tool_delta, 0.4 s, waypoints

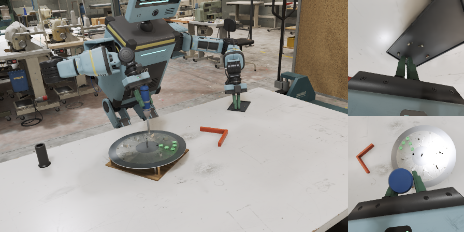R -142 449 1211, 34 86 -37, -74 0 -67, 34. L 304 627 1554, 4 94 -33, 99 -1 10, 6. Base. Camera 645, -2 39 92, 100 6 0

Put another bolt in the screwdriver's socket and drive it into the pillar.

R500497500500500500466 L500500500500500500501 B500500500
